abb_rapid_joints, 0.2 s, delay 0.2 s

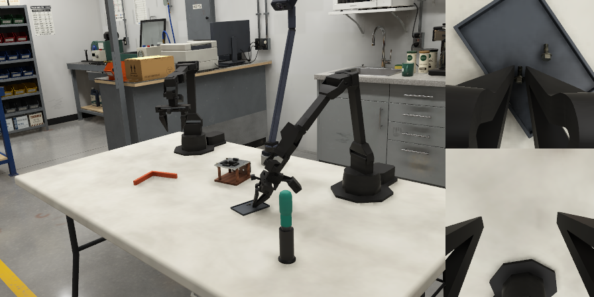R joints 36 -10 108 0 81 -1, 307 -291 189, 2 1 -100, 60 -80 0, 62. L joints 25 9 127 30 21 131, 408 267 17, 30 -34 -89, -74 -67 0, 9. Camera 1430 1217 632, -65 -70 -28, -72 69 -6
T_ROB_R: MoveAbsJ [35.9,-10.4,108.2,0.1,81.1,-1.0], vmax, fine, tool0;
T_ROB_R: g_MoveTo 62.4;
T_ROB_L: MoveAbsJ [25.1,9.3,126.8,29.7,21.1,131.2], vmax, fine, tool0;
T_ROB_L: g_MoveTo 9.1;

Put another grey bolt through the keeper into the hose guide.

T_ROB_L: MoveAbsJ [25.1,9.1,126.6,29.0,21.8,131.9], vmax, fine, tool0;
T_ROB_L: g_MoveTo 0.0;
